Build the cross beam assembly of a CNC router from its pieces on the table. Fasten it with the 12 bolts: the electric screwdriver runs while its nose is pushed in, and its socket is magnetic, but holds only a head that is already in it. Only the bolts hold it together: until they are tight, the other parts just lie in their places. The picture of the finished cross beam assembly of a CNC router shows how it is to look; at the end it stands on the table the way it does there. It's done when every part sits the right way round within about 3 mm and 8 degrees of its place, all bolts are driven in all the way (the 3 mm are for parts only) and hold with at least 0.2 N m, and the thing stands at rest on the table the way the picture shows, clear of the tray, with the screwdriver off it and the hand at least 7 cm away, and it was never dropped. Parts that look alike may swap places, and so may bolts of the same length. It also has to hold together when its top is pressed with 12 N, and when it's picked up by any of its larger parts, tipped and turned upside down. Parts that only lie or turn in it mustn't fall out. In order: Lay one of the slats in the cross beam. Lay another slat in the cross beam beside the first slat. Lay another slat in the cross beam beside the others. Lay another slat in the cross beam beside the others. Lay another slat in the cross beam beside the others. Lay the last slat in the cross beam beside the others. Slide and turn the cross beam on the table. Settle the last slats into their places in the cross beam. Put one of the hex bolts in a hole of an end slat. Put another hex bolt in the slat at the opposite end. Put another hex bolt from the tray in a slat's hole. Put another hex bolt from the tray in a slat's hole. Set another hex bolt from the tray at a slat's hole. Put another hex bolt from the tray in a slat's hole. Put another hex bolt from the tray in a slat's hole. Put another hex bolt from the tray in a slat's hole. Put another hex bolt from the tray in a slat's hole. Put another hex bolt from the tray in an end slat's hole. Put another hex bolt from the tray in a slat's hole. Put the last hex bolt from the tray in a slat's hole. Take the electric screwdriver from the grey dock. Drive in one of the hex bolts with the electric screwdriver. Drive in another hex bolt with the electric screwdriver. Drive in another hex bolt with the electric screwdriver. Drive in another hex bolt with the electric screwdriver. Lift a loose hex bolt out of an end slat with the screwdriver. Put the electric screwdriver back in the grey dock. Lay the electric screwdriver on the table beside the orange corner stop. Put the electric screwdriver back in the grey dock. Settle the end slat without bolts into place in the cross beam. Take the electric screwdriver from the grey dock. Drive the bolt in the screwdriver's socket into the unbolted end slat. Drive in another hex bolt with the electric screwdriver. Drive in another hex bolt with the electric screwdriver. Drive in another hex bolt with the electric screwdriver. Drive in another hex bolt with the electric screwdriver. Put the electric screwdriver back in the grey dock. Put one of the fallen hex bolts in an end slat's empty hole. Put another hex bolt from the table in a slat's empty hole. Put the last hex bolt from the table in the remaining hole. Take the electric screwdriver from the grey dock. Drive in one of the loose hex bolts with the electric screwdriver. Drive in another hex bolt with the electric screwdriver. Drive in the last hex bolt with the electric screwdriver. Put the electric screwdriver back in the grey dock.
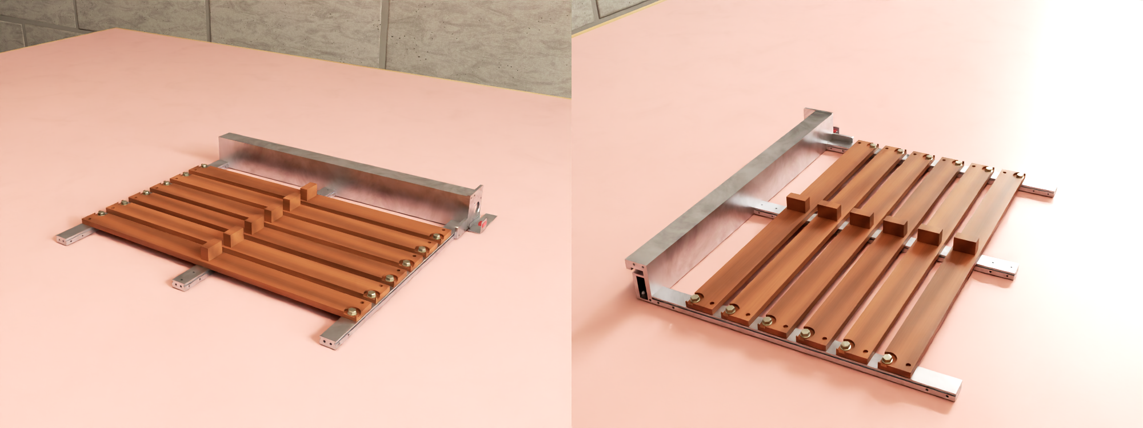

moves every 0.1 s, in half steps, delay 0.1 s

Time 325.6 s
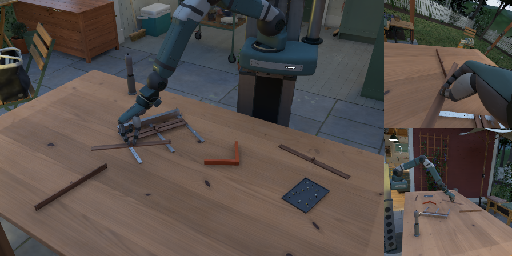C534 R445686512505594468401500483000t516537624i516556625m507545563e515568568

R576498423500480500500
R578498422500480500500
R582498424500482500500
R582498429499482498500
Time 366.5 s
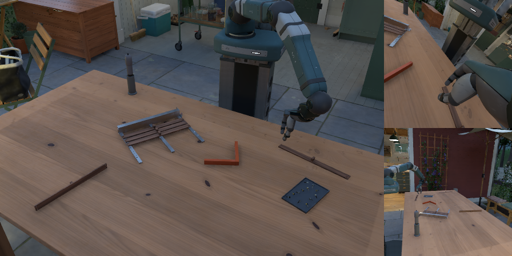C534 R582688526476597501503500600014t515526625i515567626m506544574e577589568

R406498485500522500500
R404496490498524501500
R404498495498524501500
R404498499500522500500
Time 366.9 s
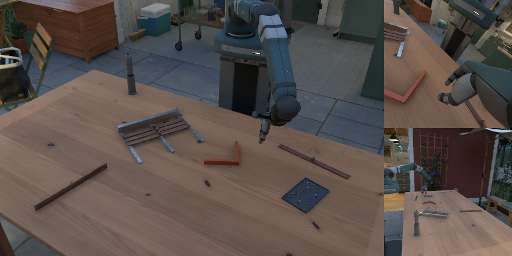C534 R561688522477597505521500598014t515526625i515567626m506544574e563590565

R404498504500522500500
R405498508501524502500
R402500512501524502500
R402502516500522500500
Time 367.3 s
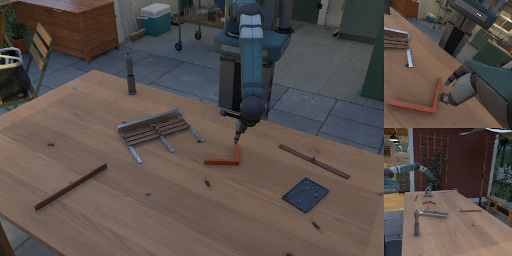C534 R539688523478597509537500593014t515526625i515567626m506544574e548590565

R404502520500522500500
R407500525500522500500
R409498529500522500500
R409500533498524501500
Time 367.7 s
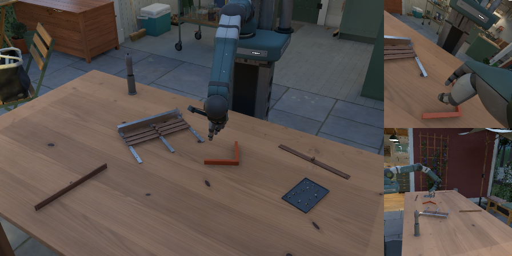C534 R517688528480597513553500585014t515526625i515567626m506544574e534590568

R407500539499524503500
R412502543500524500500
R415502546500522500500
R417502549500522500500
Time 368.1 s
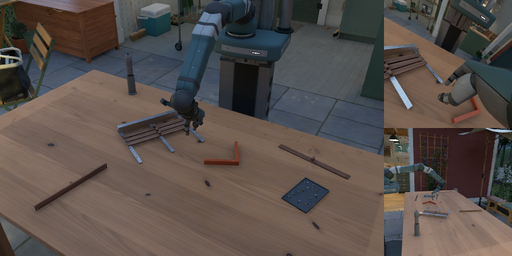C534 R493689538483597516569500573014t515526625i515567626m506544574e516590574

R418500551500522500500
R421500556501524502500
R427502558501524502500
R434508554500520500500
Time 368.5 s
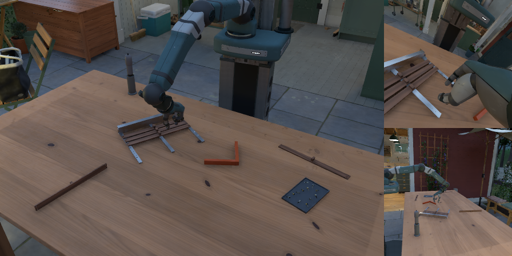C534 R477689549485597519579500561014t515526625i515567626m506544574e507590580

R444516548500516500500
R466532534500512500500
R485544519
R496542505501502502500
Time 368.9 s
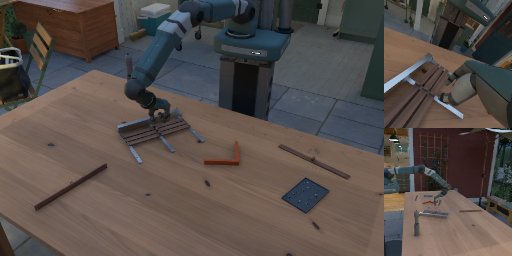C534 R465693559488597520586500551014t515526625i515567626m506544574e498594586

R499532498
R502518499500500500500
hold
hold
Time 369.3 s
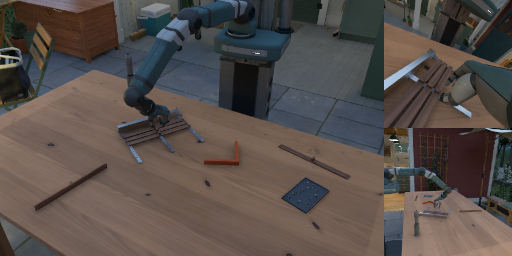C534 R464700560488597521587500550014t515526625i515567626m506544574e497600586

hold
hold
R500500500
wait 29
R500502500t500501500i500497500
R500510509500502500500t500502500i500498500
R500520516
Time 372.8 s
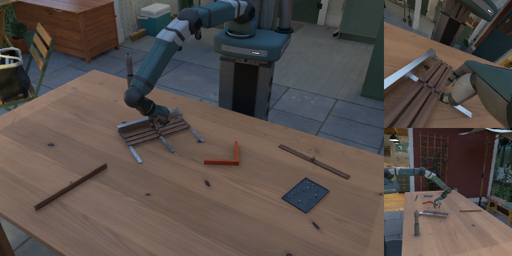C534 R464700560488597521587500550013t515527624i515566626m506544574e497600586

R499528514500502500500
R500532509
R500528504
R501522502
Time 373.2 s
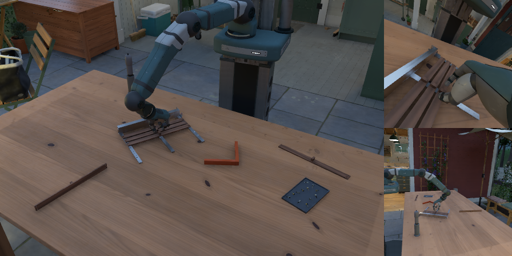C534 R464706563488597521588500548012t515528624i515566626m506544574e496602587

R500512500
hold
hold
Rt500505500i501493500
hold
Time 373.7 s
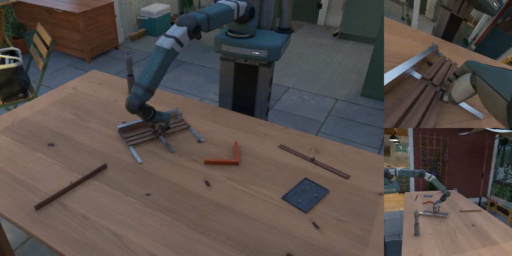C534 R464709563488597521588500548012t515528624i515566626m506544574e496605587

Rt500505500i501493500
Rt500505500i501493500
Rt500505500i501493500
Rt500505500i501493499
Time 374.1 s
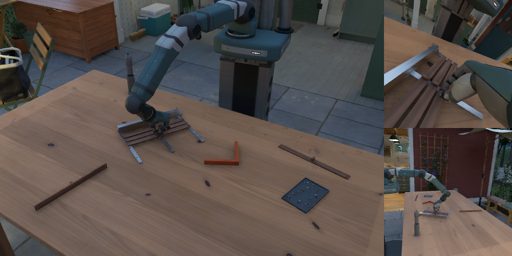C534 R464709563488597521588500548002t515534625i516557626m506544574e496605587

Rt500505500
Rt500503499i501494498
Rt500507497i501491497m500500498
Rt501508496i502489496m500500497
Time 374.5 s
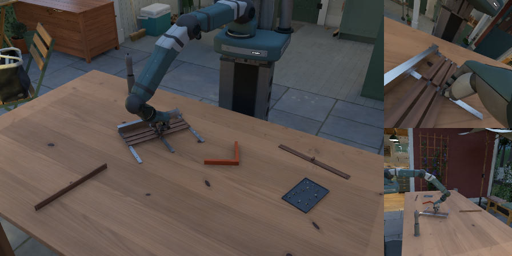C534 R464709563488597521588500548000t515537625i517554626m506544574e496605587

Rt501508497m500500497
Rm500500497
Rm500500497
Rm500500497
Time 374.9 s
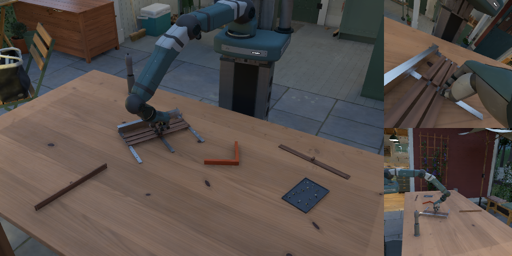C534 R464709563488597521588500548000t516537624i517553626m506544570e496605587

Rm500500497
Rm500500497
Rm500500497
R499498498m500500497
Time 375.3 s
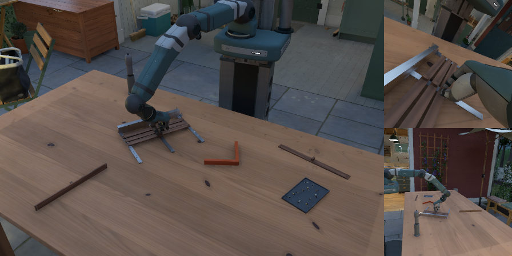C534 R464709563488597521588500548000t516537624i517553626m506544566e496605587

R499496498m500500497
R500492500i501490497m500501498
R500488500
R498482501
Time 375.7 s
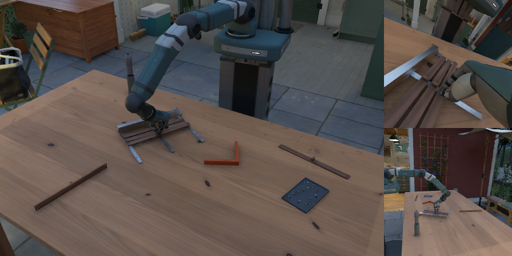C534 R464707563488597521588500548000t516537624i517553626m506545563e496604587

R500474500
R500466500i501492497
R498460501500500500500
R498462501
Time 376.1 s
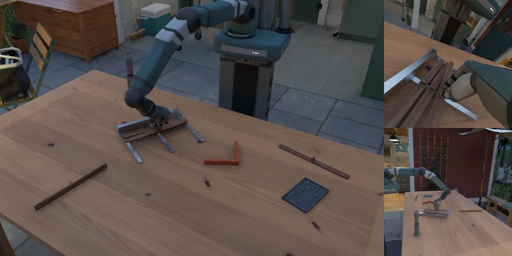C534 R464700563488597520588500548000t515536624i517553626m506545563e496597587

R501468502
R500476500
R500484500t502508498
hold
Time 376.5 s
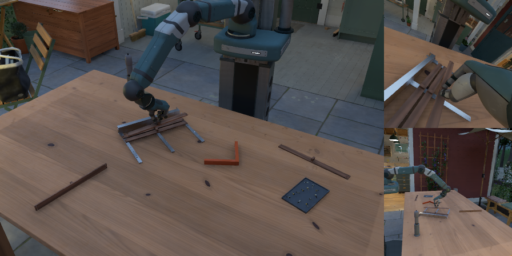C534 R464695563488597520588500548000t515536624i517553626m506545563e497593588

hold
hold
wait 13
Rt503509497
hold
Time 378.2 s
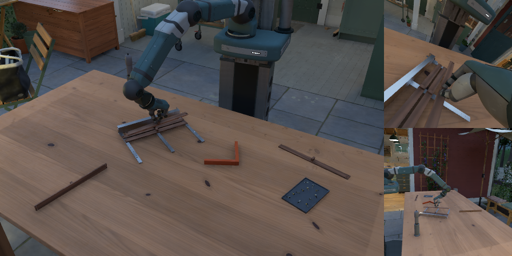C534 R464694563488597521588500548000t515536624i517553626m506545563e497593588

hold
R500498500501502502500t502508498
R502494499500504504500
R504488498500508509500
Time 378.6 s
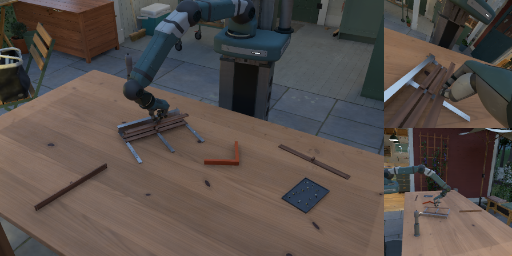C534 R464694563488597521588500548000t516537624i517553626m506545563e497592588

R505484497503514514500
R505484497502518517500
R506484499501520520500
R508480498502524521500
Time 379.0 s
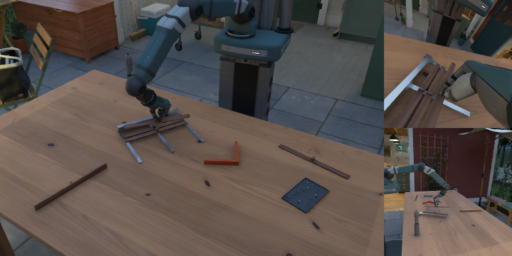C534 R464691563481595524592509539000t516537624i517553626m506545563e498587588

R507478496502524521500
R504480495500524521500
R503480496500526521500
R504480498500526521500
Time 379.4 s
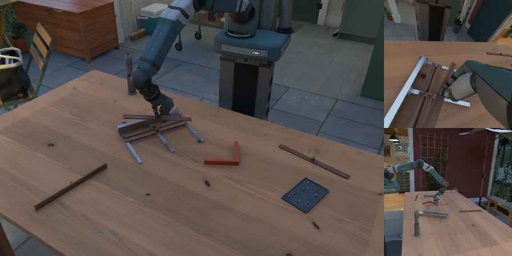C534 R466687562470591529594524523000t516537624i517553626m506545563e501578589

R504480498499526519500
R502480499498526517500
R502482499498528517500
R504484498498528517500
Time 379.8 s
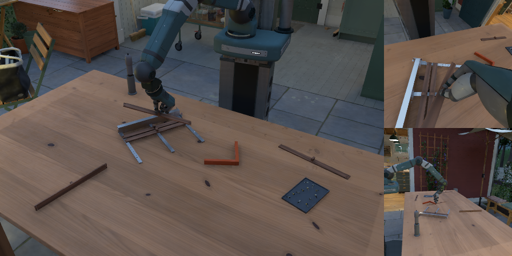C534 R466683562463586535592538503000t516537624i517553626m506545563e504571590

R504484498498528517500
R501484497495528516500
R498486496495530516500
R501488497494530514500
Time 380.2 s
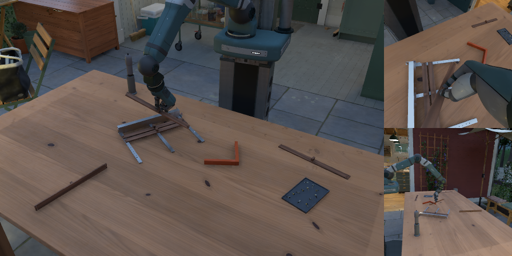C534 R467679561461582541585550483000t516537624i517553626m506545563e506565592

R501488497494530514500
R498490496494530514500
R498492496493530513500
R498492496493530513500
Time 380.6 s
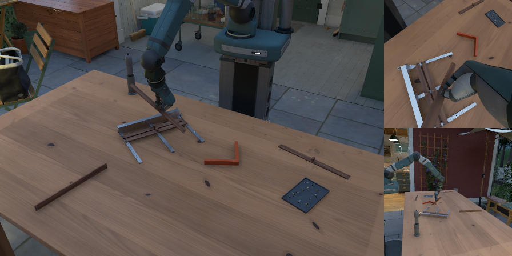C534 R467676560462579547573558462000t516537624i517553626m506545563e508561594

R498494496493532513500
R499496498492532511500
R498498496492532511500
R498500496491532512500
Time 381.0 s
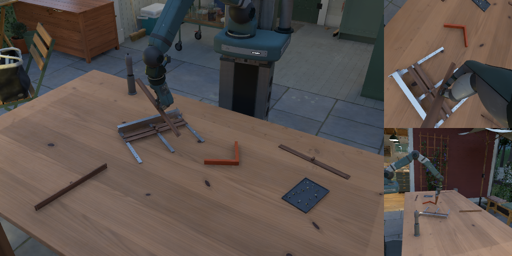C534 R467675560466579552556561444000t516537624i517553626m506545563e509558596

R499502498490532510500
R499502498490532510500t501509497
R497504499489532508500
R497506499489532508500
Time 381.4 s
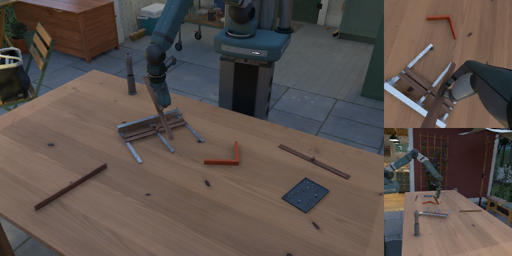C534 R467675559473580554535560428000t516537624i517553626m506545563e510555598

R497508499489532508500
R496508500488534507500
R496510500488534507500
R497512499488532507500
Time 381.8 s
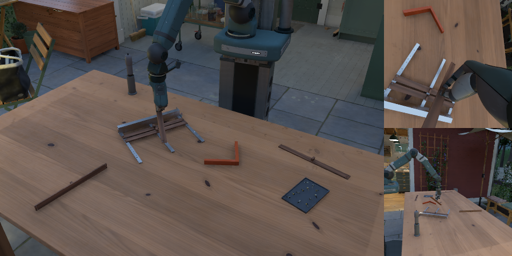C534 R466677559482583552511555417000t516537624i517553626m506545563e510553600

R498514501487532505500
R496514502485532506500
R497516504485532506500
R498516501484534504500
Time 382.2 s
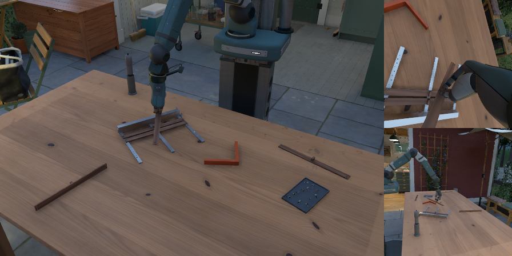C534 R466680559491588547488546412000t516537624i517553626m506545563e510553601

R498516501484534504500
R497518504483532502500
R497516504483530502500
R499516503483530502500
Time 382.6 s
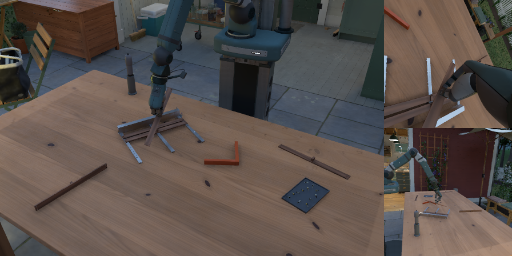C534 R466684559499593537464535413000t516537624i517553626m506545563e509553602

R497516504480532501500
R497516504480532501500
R498516505480530501500
R499516507479530500500
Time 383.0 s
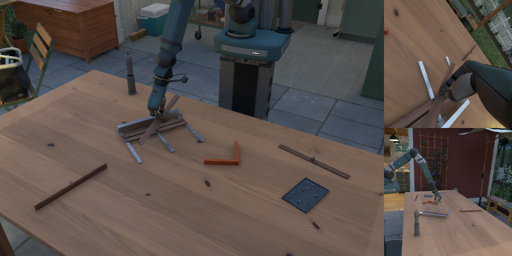C534 R466688559505597524444523421000t516537624i517553626m506545563e507554602

R499516507479530500500
R499518507479530500500
R500520509479530500500
R500522509478528498500
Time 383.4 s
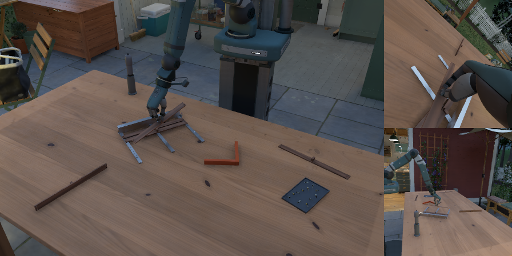C534 R466692560509599507426511433000t516537624i517553626m506545563e505555602

R499520507478528498500
R499520507477528499500
R500520509478526498500
R499518507481522499500
